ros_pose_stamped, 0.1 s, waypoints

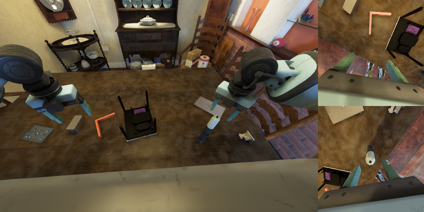R 391 -279 274, 0 0 -100, -76 -65 0, 62. L 400 302 292, 0 0 -100, 29 -96 0, 92. Base. Camera 146 -5 627, 64 -4 -77, -6 -100 0
right_pose: {position: {x: 0.3912, y: -0.2787, z: 0.2736}, orientation: {x: 0.908, y: -0.420, z: -0.002, w: 0.001}}
right_gripper: {position: 0.0624}
left_pose: {position: {x: 0.3997, y: 0.3022, z: 0.2921}, orientation: {x: -0.990, y: -0.144, z: -0.001, w: 0.002}}
left_gripper: {position: 0.0922}
base: {forward: 0.0000, left: 0.0000, turn_left: 0.000}

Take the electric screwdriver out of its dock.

right_pose: {position: {x: 0.3912, y: -0.2787, z: 0.2706}, orientation: {x: 0.905, y: -0.425, z: -0.002, w: 0.001}}
right_gripper: {position: 0.0544}
left_pose: {position: {x: 0.4000, y: 0.3015, z: 0.2918}, orientation: {x: -0.990, y: -0.141, z: 0.000, w: 0.003}}
base: {forward: -0.0001, left: -0.0002, turn_left: 0.000}
